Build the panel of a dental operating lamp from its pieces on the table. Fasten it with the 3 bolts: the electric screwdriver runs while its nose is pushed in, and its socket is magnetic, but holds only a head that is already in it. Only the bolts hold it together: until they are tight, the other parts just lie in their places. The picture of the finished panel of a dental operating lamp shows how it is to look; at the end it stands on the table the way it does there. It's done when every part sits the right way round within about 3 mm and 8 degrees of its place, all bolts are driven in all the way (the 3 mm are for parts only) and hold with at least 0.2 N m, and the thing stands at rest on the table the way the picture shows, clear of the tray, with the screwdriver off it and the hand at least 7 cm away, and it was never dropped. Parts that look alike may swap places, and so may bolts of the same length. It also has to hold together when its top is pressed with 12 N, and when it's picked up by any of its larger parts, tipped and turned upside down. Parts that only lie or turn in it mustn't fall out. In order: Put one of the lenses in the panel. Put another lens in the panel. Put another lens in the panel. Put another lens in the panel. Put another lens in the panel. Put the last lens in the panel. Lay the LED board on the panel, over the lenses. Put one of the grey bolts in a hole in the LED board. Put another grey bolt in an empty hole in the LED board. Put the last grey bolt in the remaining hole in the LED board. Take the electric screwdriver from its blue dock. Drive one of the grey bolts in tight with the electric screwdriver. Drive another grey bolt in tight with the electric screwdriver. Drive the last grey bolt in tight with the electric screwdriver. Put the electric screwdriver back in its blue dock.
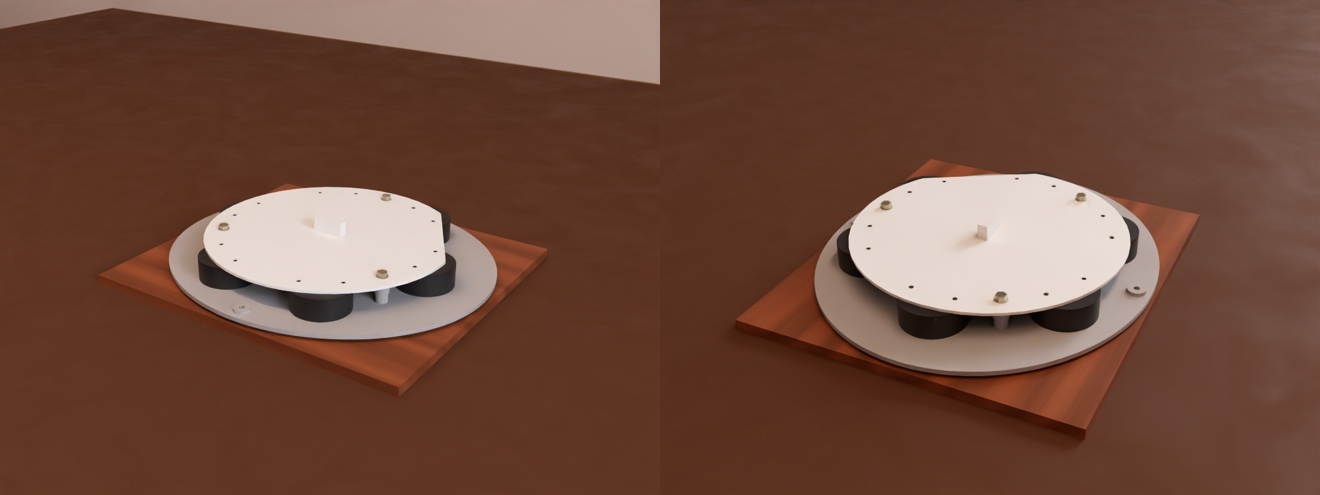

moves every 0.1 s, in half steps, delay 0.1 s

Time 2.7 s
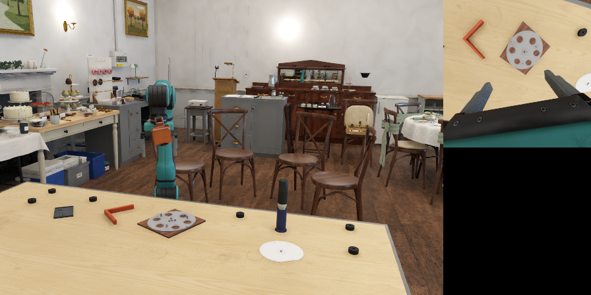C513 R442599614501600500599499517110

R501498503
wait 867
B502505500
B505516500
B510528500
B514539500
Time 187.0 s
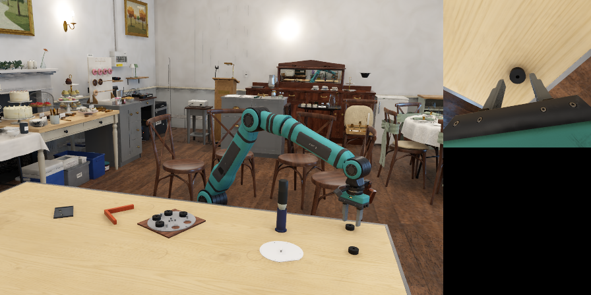C513 R636666610500600501441500581052

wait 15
R496498503500500500497
R496504503
R496510503500500500496
R496518503500500500496
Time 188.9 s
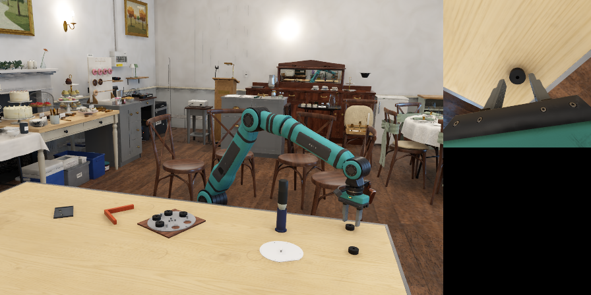C513 R636666610500600501441500581046

R495522502500500500497
R495522502
R497516501
hold
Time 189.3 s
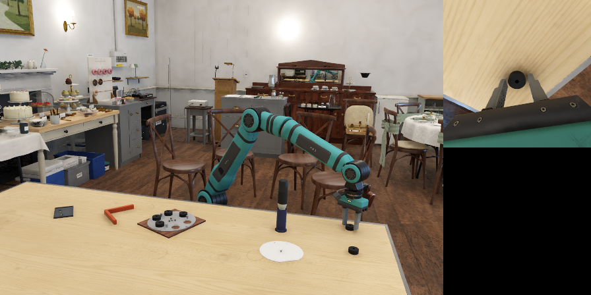C513 R635670610500600501441499581043

hold
hold
R497498501498500499496
hold
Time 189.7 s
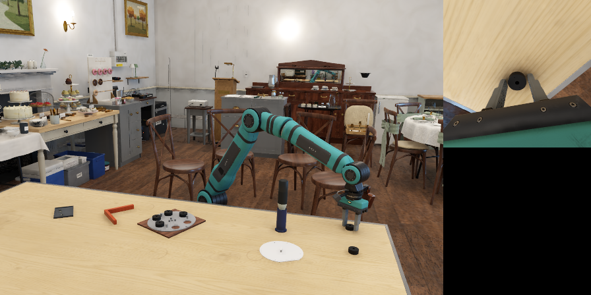C513 R635671610500600501441500581039

R497496501500500500496
hold
R499496502500500500496
hold
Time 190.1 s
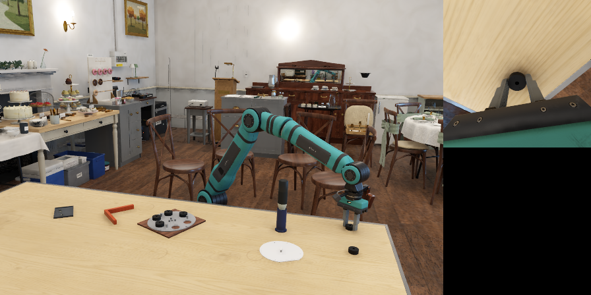C513 R635671610500600501441500581035

hold
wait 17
R497492501
R497482501501500498500
R494464503
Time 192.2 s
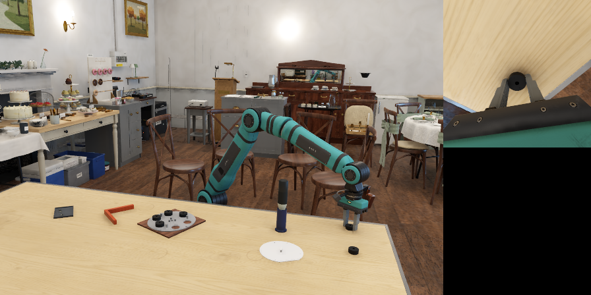C513 R635671610500600500441500581035

R484444505
R462426511
R434418517500498500500
R407422525500494500500
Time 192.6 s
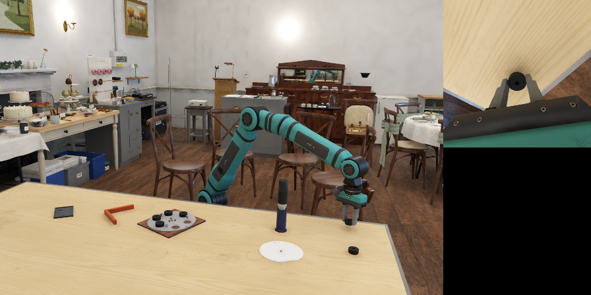C513 R632662611501600501441500581035

R389430529500492500500
R375442533500490500500
R370452534500488500500
R367458535501486503500
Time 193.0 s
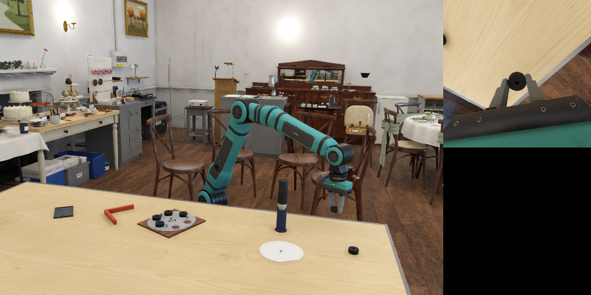C513 R617653614501600501438500579035

R367462535501486503500
R368464533501486503500
R368466533500486500500
R365468531500486500500
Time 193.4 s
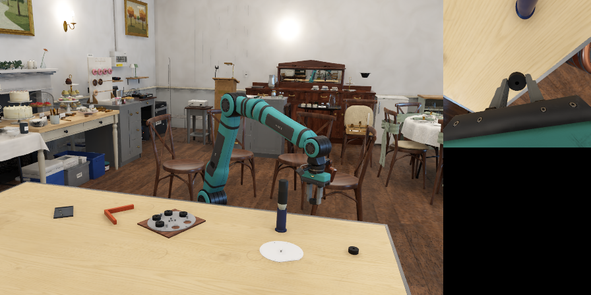C513 R593646620501600501431500573035

R363472530500484500500
R361476525501484503500
R361480522501484503500
R359486517501486503500
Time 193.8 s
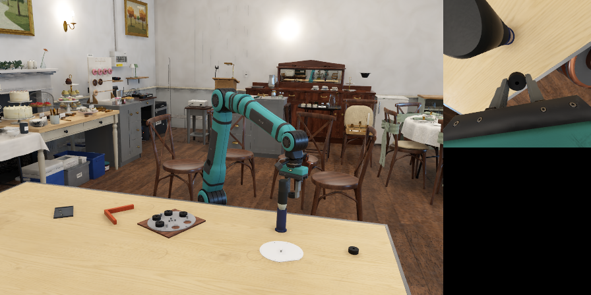C513 R571642625501600501425500566035

R359490512499486502500
R359496508499486502500
R360500506499486502500
R360504502499486502500
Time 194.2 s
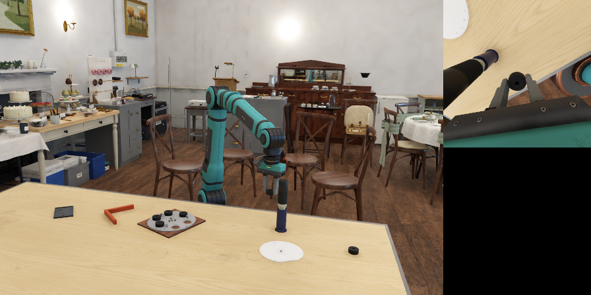C513 R549640626501600501420501560035

R360508497500486500500
R361514493502486501500
R362518487501486503500
R362524482499484502500
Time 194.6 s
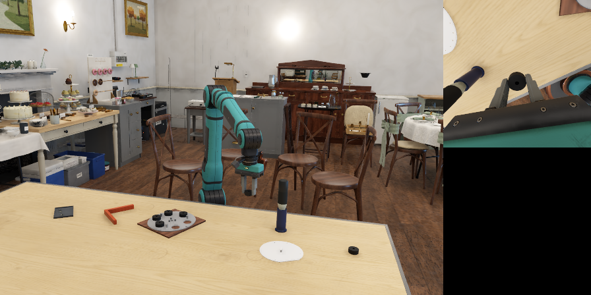C513 R529642626502600501416501554035

R363528480499484502500
R363532480499486502500
R364532479499486502500
R364536479499486502500
